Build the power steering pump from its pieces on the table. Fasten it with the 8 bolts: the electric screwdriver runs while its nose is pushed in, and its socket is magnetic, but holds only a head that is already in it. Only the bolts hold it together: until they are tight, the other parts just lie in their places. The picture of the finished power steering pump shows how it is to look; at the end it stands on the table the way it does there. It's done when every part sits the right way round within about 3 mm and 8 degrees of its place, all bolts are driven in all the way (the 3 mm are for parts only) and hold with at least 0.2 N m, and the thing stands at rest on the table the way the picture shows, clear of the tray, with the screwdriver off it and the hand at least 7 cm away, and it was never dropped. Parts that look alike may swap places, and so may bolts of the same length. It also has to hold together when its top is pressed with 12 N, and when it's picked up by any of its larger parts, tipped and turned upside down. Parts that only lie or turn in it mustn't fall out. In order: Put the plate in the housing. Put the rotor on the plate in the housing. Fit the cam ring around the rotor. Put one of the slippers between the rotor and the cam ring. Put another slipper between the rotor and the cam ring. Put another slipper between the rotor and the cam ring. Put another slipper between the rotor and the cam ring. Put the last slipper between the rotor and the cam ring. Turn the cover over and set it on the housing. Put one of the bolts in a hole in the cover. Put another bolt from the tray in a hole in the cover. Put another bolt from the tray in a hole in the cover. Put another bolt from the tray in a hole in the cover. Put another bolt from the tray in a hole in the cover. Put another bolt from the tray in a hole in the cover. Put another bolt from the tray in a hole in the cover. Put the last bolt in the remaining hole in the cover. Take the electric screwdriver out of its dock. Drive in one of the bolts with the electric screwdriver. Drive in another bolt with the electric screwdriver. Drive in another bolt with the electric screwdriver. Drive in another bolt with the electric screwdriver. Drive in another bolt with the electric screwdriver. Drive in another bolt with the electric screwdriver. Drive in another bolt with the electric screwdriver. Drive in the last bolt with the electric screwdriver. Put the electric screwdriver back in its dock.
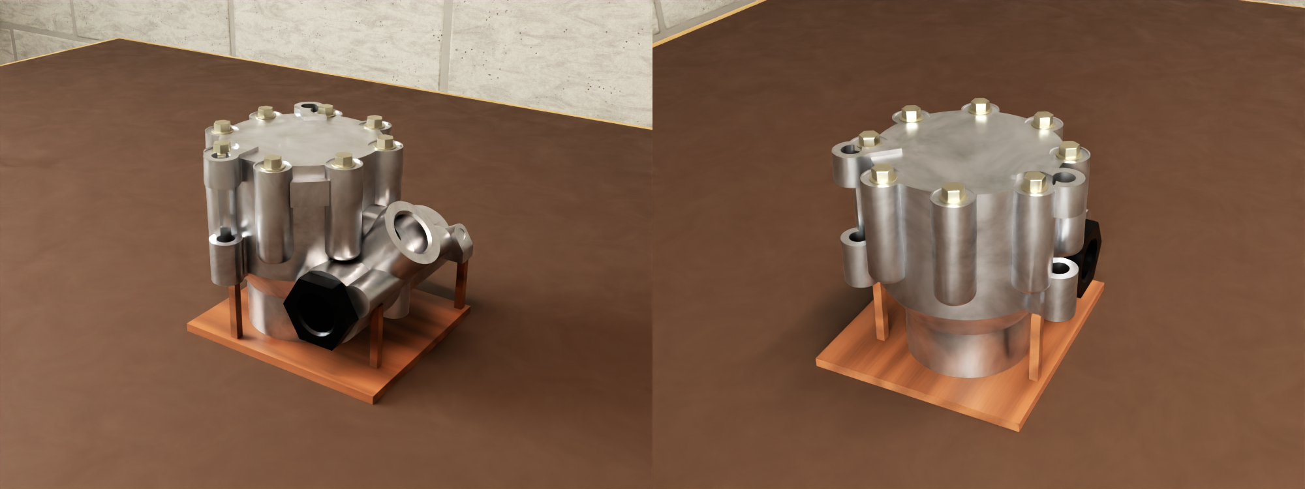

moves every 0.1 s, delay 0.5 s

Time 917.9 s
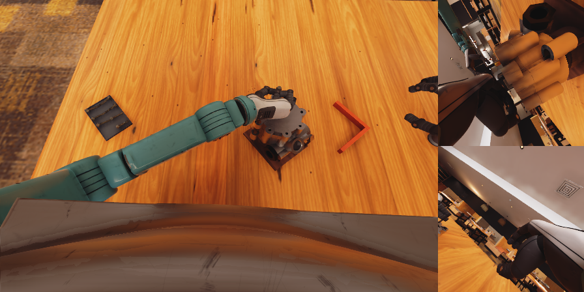C566 R601590314476564573480423561048t515516624i521578625m504579625e603582197 L537608338535527590406506535000t518463606i519447608m507455565e433599275 E503566

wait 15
Lt499497499
hold
hold
Lt500498499
hold
hold
hold
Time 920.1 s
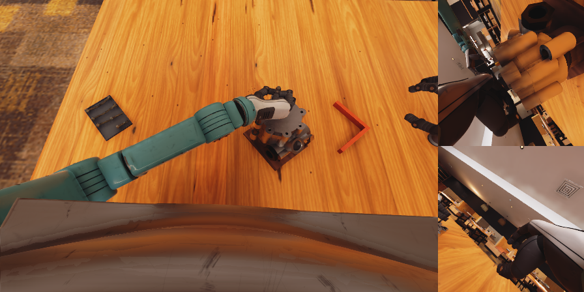C566 R603590313476564573479423561048t515516624i521578625m504579625e605582196 L539608337535526590406506534000t518463606i519447608m507455565e435600272 E503566

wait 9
Lt500497499
hold
hold
hold
Lt500498499
hold
hold
hold
hold
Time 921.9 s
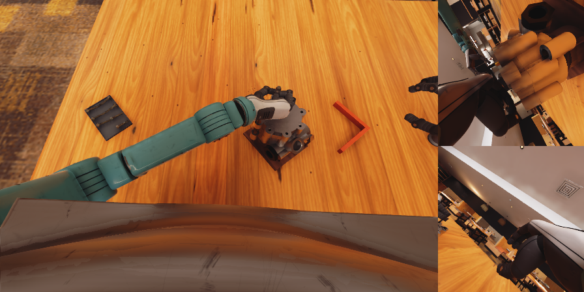C566 R603590313476564573479423561048t515516624i521578625m504579625e605582196 L539608337535526590406506534000t517463606i519447608m507455565e435600272 E503566

hold
Lt500497499
hold
hold
Lt500498499
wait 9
Lt501493497i501507497m500500501
L501501500t502488494i503511493
L501503500t502486492i503514491m500500499
L500504500
L500505499t502485491i503514490m500500498
L500505500
L500504500m500499499
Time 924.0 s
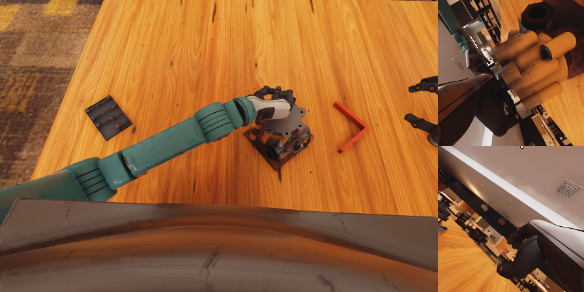C566 R603590313476564573479423561048t515516624i521578625m504579625e605582196 L539608337535526590406506534000t518463606i519447608m507456565e435600272 E503566

L500503500t502486492
Lt501493496i501507496m500500499
Lt500501500i500501500m500501501
Li500499500
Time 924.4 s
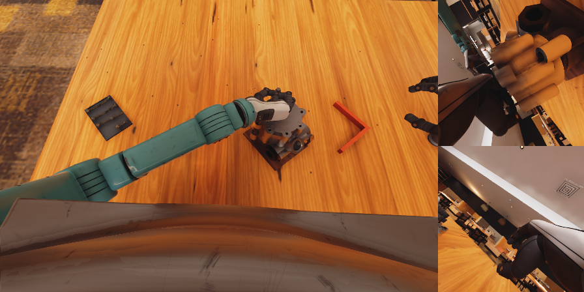C566 R603590313476564573479423561048t515516624i521578625m504579625e606582196 L539610337535526590406506534000t518462606i519448608m507456564e435600272 E503566

Lt500502500i500498500
Lt500502500i500497500
Lt500504500i500496500
Lt500508500i499490499m500501504
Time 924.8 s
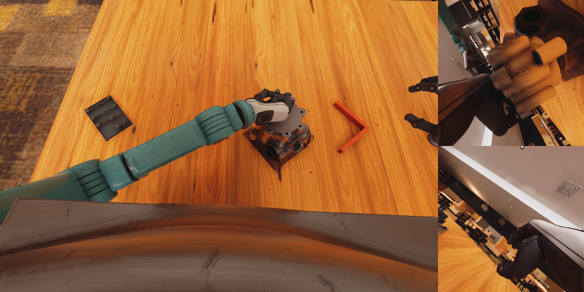C566 R603590313476564573479423561048t515516624i521578625m504579625e606582196 L539611337535526590406506534000t518462606i519448608m507455563e435600271 E503566

Lt500505500m500500506
Lm499500506
Li499498500m499500506
hold
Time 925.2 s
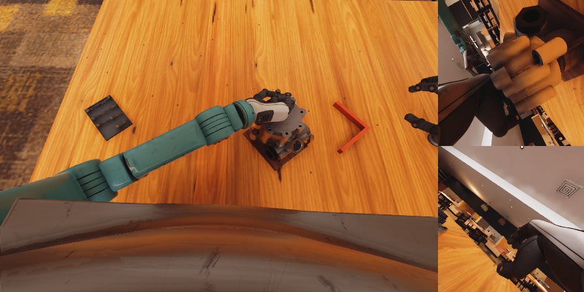C566 R603590313476564573479423561048t515516624i521578625m504579625e605582196 L539611337535526590406506534000t518465606i519445608m507456564e435600271 E503566

Lm500500502
Lm500500501
Lm500500501
hold
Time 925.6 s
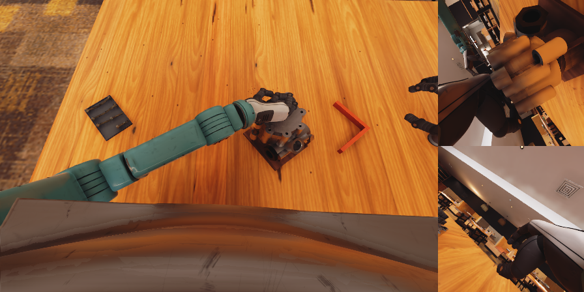C566 R603590313476564573479423561048t515516624i521578625m504579625e605582196 L539611337535526590406506534009t518470606i518436607m506456570e435600271 E503566

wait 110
L500498500
L499495500
L496491500499498501500
L492489500498496501500
L487489500496493501500
L481490501494490501500
L475492502493487501500
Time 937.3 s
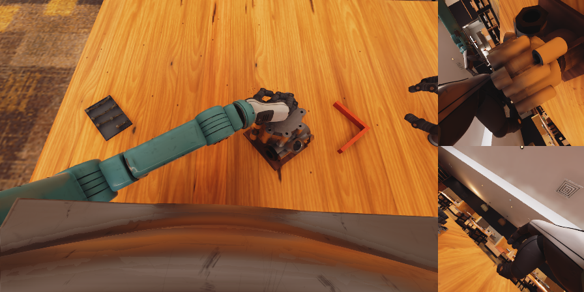C566 R603590313476564573479423561048t515516624i521578625m504579625e606582196 L539611337535526590406506534009t518470606i518436608m506457574e435600271 E503566

L470495502492485502500t500498500i500503500
L467498502491484502500t500498499i500502499
L466499502491483501500t500494498i501505498m500500498
L466500503490483500500t500492497i501507497m500500497e501505487
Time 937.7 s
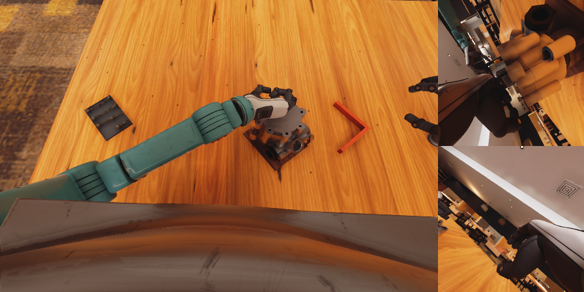C566 R603590313476564573479423561048t515516624i521578625m504579625e605582196 L535607337529530591404506529009t518470606i518436608m506457574e435601270 E503566

L467501503490483500500m500500497e494501497
L466502503491482500500m500500497e488498505
L466502503491482499500t500505503i499496503m500500502e487497507
L466503503491483498500i499495503m500499503
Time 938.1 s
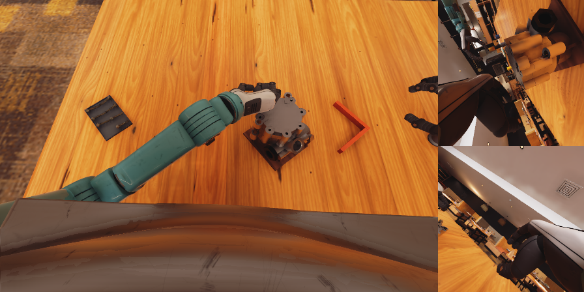C566 R601590314476564573480423561048t515516624i521578625m504579625e603582197 L521604339511541591401506509007t518469606i518437608m506457574e433604264 E503566

L467503504491483497500
L467505504491483497500m500500502
L466505504491483497500t500501500
L465505505491483496500m500500501
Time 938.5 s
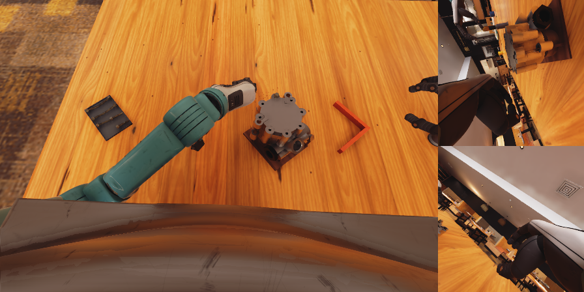C566 R603590313476564573479423561048t515516624i521578625m504579625e605582196 L507605338489553584402506483000t518461603i519444605m506457570e432605260 E503566

L466505504491483495500e497500498
L466505504492483495500e493498501
L466506505493483495500
L466506505493483494500
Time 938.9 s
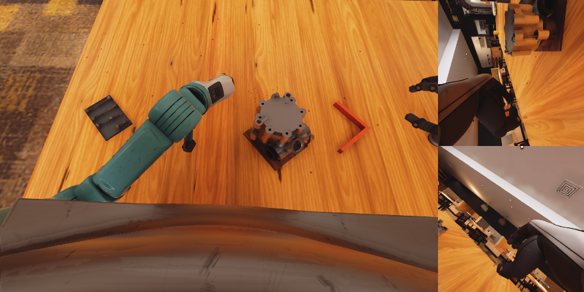C566 R603590313476564573479423561048t515516624i521578625m504579625e606582196 L493607339472564571409506459005t518467607i518439608m506456573e431605258 E503566

L466506505493483494500
L465506504493483493500
L465508504494483493500
L464508504495483493500
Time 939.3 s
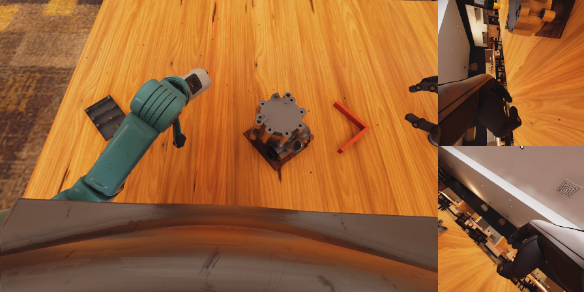C566 R603590313476564573479423561048t515516624i521578625m504579625e606582196 L477610340462575554422506437005t518467606i518439608m506457574e429605257 E503566

L464508504495483492500
L464508505495483492500
L465508505496484492500
L465509505497484492500e491499500
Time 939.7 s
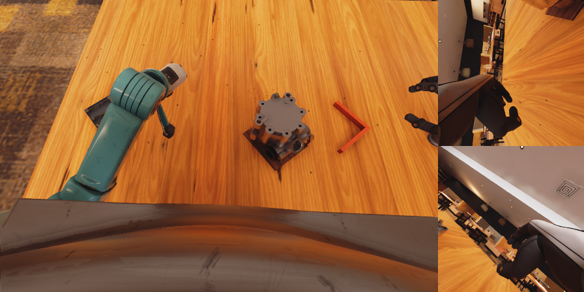C566 R603590313476564573479423561048t515516624i521578625m504579625e606582196 L463613342458583536441505420005t518467606i518439608m506457574e428605256 E503566

L465510504497483491500
L464510503498483491500
L464510503498483491500
L464511503499483491500
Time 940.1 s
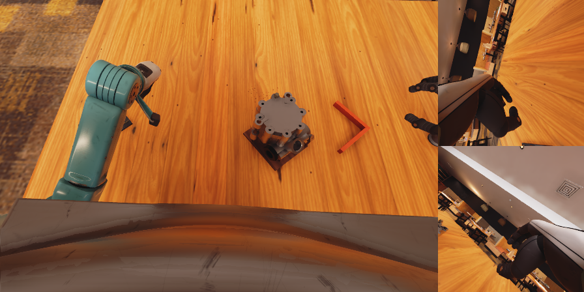C566 R603590313476564573479423561048t515516624i521578625m504579625e606582196 L448617343462590519463504407005t518467606i518439608m506457574e427605255 E503566

L465511503500483491500
L465512503500483491500
L464512503500484491500
L464513502501484491500
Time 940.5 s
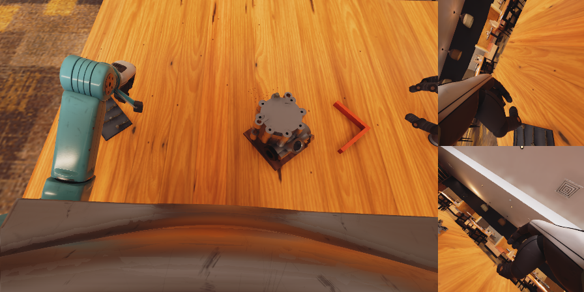C566 R603590313476564573479423561048t515516624i521578625m504579625e606582195 L433621344471595507487503401005t518467606i518439608m506457574e424605254 E503566

L465515502502483491500
L467517501503483491500
L468518502503484492500
L472519501503486493500
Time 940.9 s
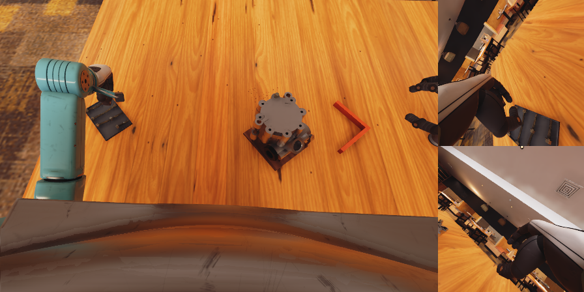C566 R603590313476564573479423561048t515516624i521578625m504579625e606582195 L419626344484599500512502401005t518467606i518439608m506457574e423605254 E503566

L477519501503487494500
L484517500502490495500
L489514500501493497500
L494511500
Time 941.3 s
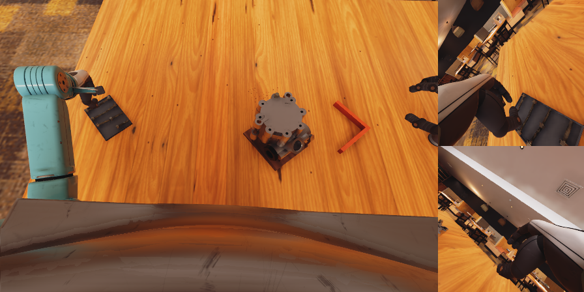C566 R603590313476564573479423561048t515516624i521578625m504579625e606582196 L404632345498600500535501406005t518467606i518439608m506457574e422604254 E503566

L497507500501499500500
L499504500
hold
L500500500500500500500
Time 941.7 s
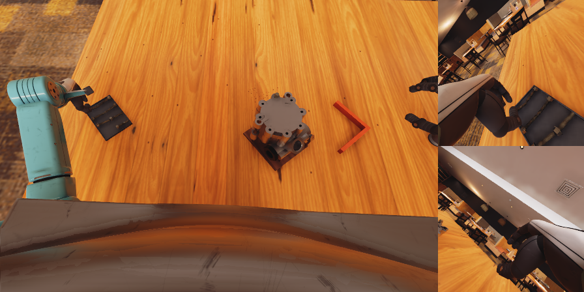C566 R603590313476564573479423561048t515516624i521578625m504579625e606582195 L395640346507600504552500415005t518467606i518439608m506457574e422604254 E503566

hold
hold
hold
hold
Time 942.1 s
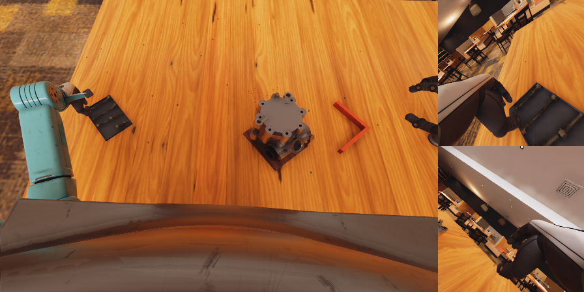C566 R603590313476564573479423561048t515516624i521578625m504579625e606582195 L393643346508600505555500416005t518467606i518439608m506457574e423604254 E503566

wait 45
L501503500
L501505500
L501508500500499500500
L501509499500497500500e501500498
L502507497500494499500e499500496
L502503496500491500500t500499500i500501500e498501495
L503501496500489500500t500497499i500503499m500500499e499501495
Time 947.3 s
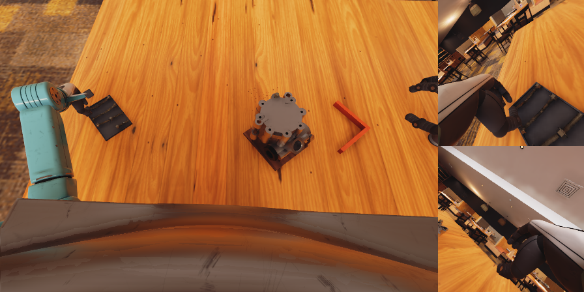C566 R603590313476564573479423561048t515516624i521578625m504579625e606582195 L393644346508600505555500416005t518467606i518439608m506457574e423605254 E503566

L503501496500489500500t500496498i500504498m500500497e499501496
L502502497500492500500t500500501i500501500m500500501
L501503498500495500500t500501501i500499501
Lm500500502
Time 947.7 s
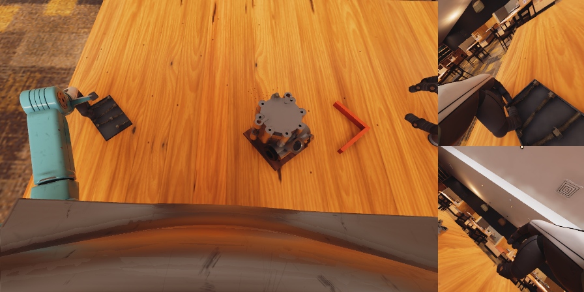C566 R603590313476564573479423561048t515516624i521578625m504579625e606582196 L394647345509599506560500420005t518467606i518439608m506457574e423605253 E503566

L500501500i500499500
hold
hold
hold
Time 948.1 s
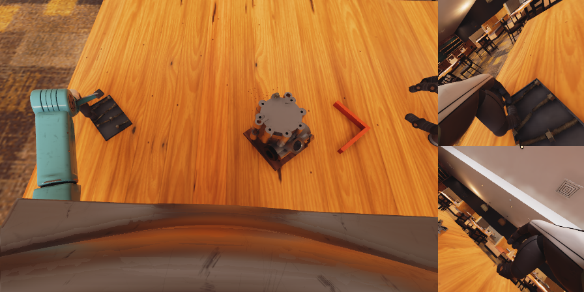C566 R603590313476564573479423561048t515516624i521578625m504579625e606582196 L395648344508599507570500428001t518465606i518441607m506457573e423605252 E503566

hold
hold
hold
hold
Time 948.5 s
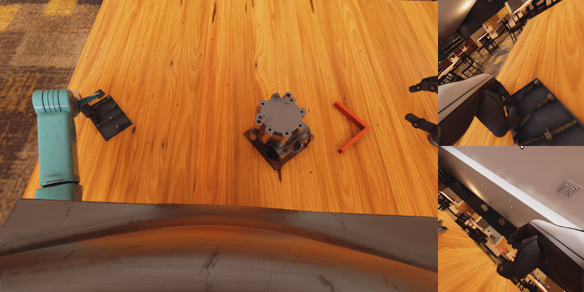C566 R603590313476564573479423561048t515516624i521578625m504579625e606582196 L395648344508599507571500429003t518466606i518440608m506457574e424605252 E503566

hold
Lt500498500i500502500
L500501500t500495500i500505500
L500502501
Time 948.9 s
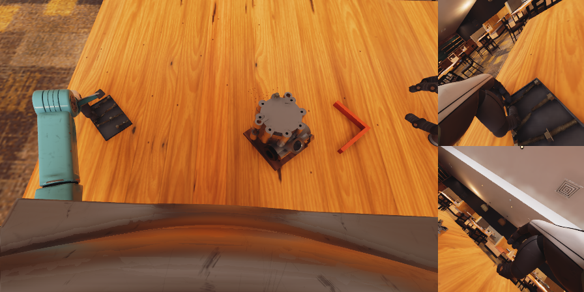C566 R603590313476564573479423561048t515516624i521578625m504579625e606582196 L395648344508599507571500429003t518466606i518440608m506457574e424605252 E503566

Li501505500
Li501505500
Lt500502499i500501499
Lt500500498i500502498m500500497
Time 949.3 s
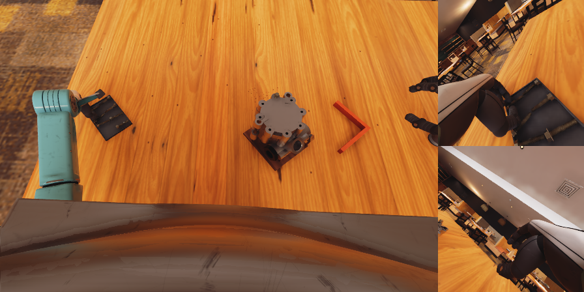C566 R603590313476564573479423561048t515516624i521578625m504579625e606582196 L395648344508599507571500429002t518465607i518441608m506457574e424605252 E503566

Li500501498
Lt500496498i500503499m500500497
Lt500497499m500500497
Lm500500497
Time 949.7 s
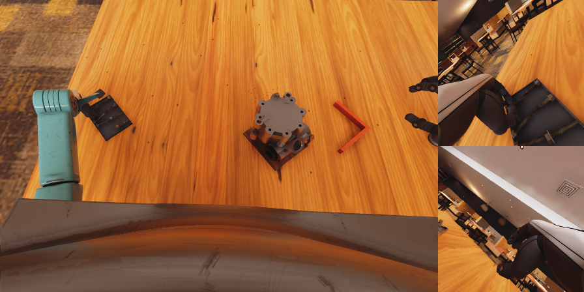C566 R603590313476564573479423561048t515516624i521578625m504579625e606582196 L395648344507599508571500429000t518462607i519445608m506457574e424605252 E503566

Lm500500497
Lm500500497
Lm500500497
Lm500499498
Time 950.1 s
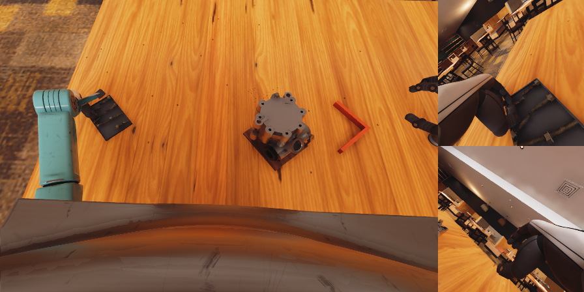C566 R603590313476564573479423561048t515516624i521578625m504579625e606582196 L395648344507599508571500429000t518462605i519446607m506457571e424605252 E503566

hold
hold
hold
hold
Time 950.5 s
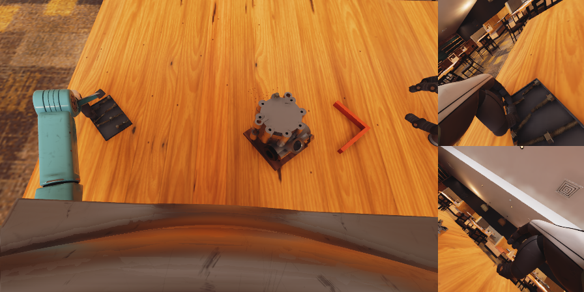C566 R603590313476564573479423561048t515516624i521578625m504579625e606582196 L395648344507599508571500429000t518462605i519446607m507456567e424605252 E503566

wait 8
Lt501498500
L500499499
L500496499
L502491500499502501500
L506485500499504502500
L511479500498507503500t500498499
L515474499497510504500i500503499
L521472499496514505500
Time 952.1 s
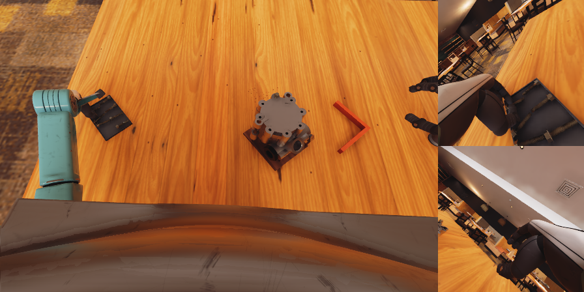C566 R603590313476564573479423561048t515516624i521578625m504579625e606582196 L395648344508599507571500429000t518462606i519446607m507456566e424605252 E503566

L526473499496516506500
L529475499496517507500
L531476499496518508500t500497499
L533478499497518508500
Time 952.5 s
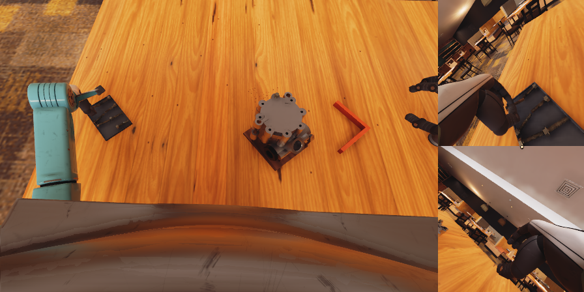C566 R603590313476564573479423561048t515516624i521578625m504579625e606582195 L398641343505600505565501424000t518462606i519446607m507456566e423605252 E503566

L535480498497518508500
L536482498498518508500i501503498
L537483498498518508500e498497508
L537484497499518508500
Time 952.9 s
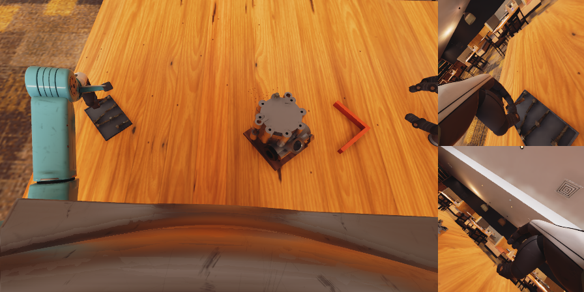C566 R603590313476564573479423561048t515516624i521578625m504579625e606582196 L409630343495600499546501411000t518462606i519446608m507456566e421605252 E503566

L536485496499518508500
L537487496500517508500t500498499
L538488497501517508500
L539488496501518508500
